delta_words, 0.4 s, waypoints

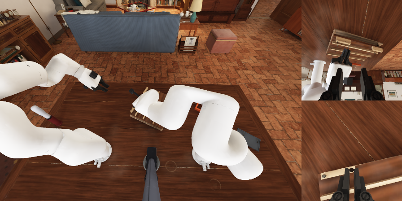R -107 690 475, -45 81 37, 63 -1 78, 7. L -312 549 510, 64 77 -2, 3 0 100, 30. Camera 799, 0 81 59, 100 0 0

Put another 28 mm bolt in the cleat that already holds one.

R left 1 down 3 near 1 open 1 L right 0
